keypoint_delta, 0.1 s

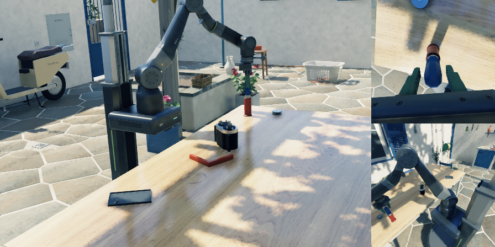R 314 503 2341, 0 100 0, -16 0 -99, 48. Base. Camera 1441, -1 29 96, 100 5 0

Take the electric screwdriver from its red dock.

R500526500500500499500500499 B500500500
